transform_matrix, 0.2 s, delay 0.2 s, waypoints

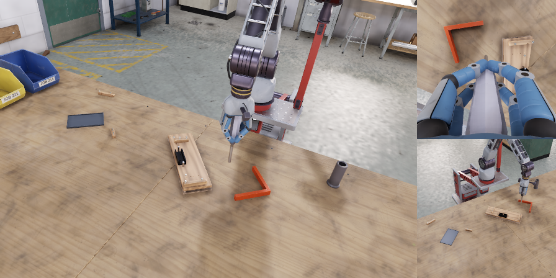R 795 59 204, 0 0 -100, 59 -81 0, 0, tips 20 -4 145, 18 7 145, -18 5 146, -18 -7 145. Base. Camera 1562 265 764, -75 -28 -59, -42 91 9
matrix: 0.809 0.588 0.002 0.795 0.588 -0.809 0.001 0.059 0.002 0.000 -1.000 0.204; gripper: 0.000; thumb: 0.020 -0.004 0.145; index: 0.018 0.007 0.145; middle: -0.018 0.005 0.146; ring: -0.018 -0.007 0.145
base: 0.000 0.000 0.000

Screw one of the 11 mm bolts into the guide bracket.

matrix: 0.981 0.192 -0.003 0.823 0.192 -0.981 -0.004 0.002 -0.004 0.004 -1.000 0.190; thumb: 0.018 0.020 0.129; index: 0.018 -0.027 0.121; middle: -0.018 -0.030 0.119; ring: -0.018 0.027 0.121
base: 0.000 0.001 0.000
